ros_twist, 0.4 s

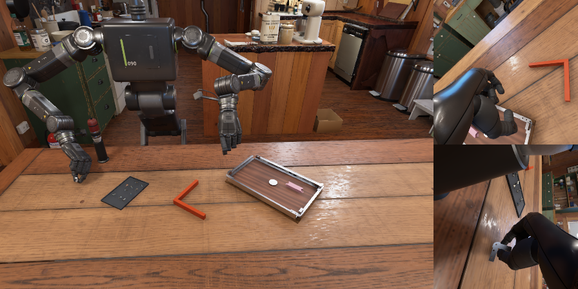R 430 -225 21, 50 -19 -85, 36 93 0, 0, tips 16 36 124, 16 57 125, 7 45 63, -10 43 56, -22 42 51. L 475 328 163, 0 0 -100, -100 1 0, 19, tips 17 -23 106, 17 -71 107, 6 -44 74, -10 -40 66, -21 -39 60. Base. Camera 1202 259 658, -84 5 -54, 6 100 0

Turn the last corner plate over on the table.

right_twist: {linear: {x: 0.000, y: 0.000, z: 0.000}, angular: {x: 0.00, y: 0.00, z: 0.00}}
right_gripper: {position: 0.006}
right_thumb: {thumb_x: 0.000, thumb_y: -0.014, thumb_z: 0.001}
right_index: {index_x: -0.002, index_y: 0.014, index_z: 0.001}
right_middle: {middle_x: 0.000, middle_y: 0.001, middle_z: 0.004}
right_ring: {ring_x: 0.000, ring_y: 0.001, ring_z: 0.005}
right_little: {little_x: 0.000, little_y: 0.000, little_z: 0.000}
left_twist: {linear: {x: 0.000, y: 0.000, z: 0.000}, angular: {x: 0.00, y: 0.00, z: 0.00}}
left_gripper: {position: 0.019}
left_thumb: {thumb_x: 0.000, thumb_y: 0.000, thumb_z: 0.000}
left_index: {index_x: 0.000, index_y: 0.000, index_z: 0.000}
left_middle: {middle_x: 0.000, middle_y: 0.000, middle_z: 0.000}
left_ring: {ring_x: 0.000, ring_y: 0.000, ring_z: 0.000}
left_little: {little_x: 0.000, little_y: 0.000, little_z: 0.000}
cmd_vel: {linear: {x: 0.000, y: 0.000}, angular: {z: 0.000}}
